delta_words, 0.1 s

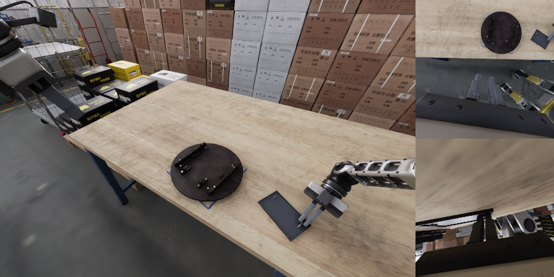R 316 550 237, -65 60 -46, 58 0 -82, 6. L -279 173 297, 22 94 25, 73 0 -68, 17. Base. Head -13 40. Camera 568, 0 64 77, 100 0 0

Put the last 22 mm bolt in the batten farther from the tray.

R up 5 tipaway 0 close 6 L right 0 tipaway 0 B500500500
